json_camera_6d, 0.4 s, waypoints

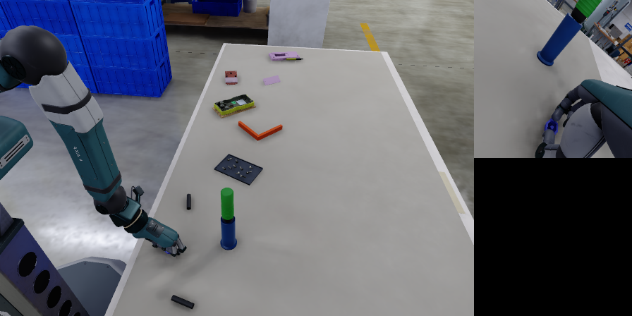R -190 262 900, 2 72 69, 94 22 -26, 9, tips 18 29 106, 18 63 108, 6 44 67. Base. Camera 1551, 0 -75 -66
{"arm": {"position": [-0.190, 0.262, 0.900], "rotation": [0.341, -0.659, 0.670, 0.940, 0.220, -0.261], "gripper": 0.009, "thumb": [0.018, 0.029, 0.106], "index": [0.018, 0.063, 0.108], "middle": [0.006, 0.044, 0.067]}, "base": [0.000, 0.000, 0.000]}

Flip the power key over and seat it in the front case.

{"arm": {"position": [-0.190, 0.263, 0.898], "rotation": [0.186, -0.599, 0.779, 0.983, 0.123, -0.140], "gripper": 0.006, "thumb": [0.017, 0.030, 0.105], "index": [0.018, 0.060, 0.106], "middle": [0.006, 0.044, 0.066]}, "base": [0.000, 0.000, 0.000]}
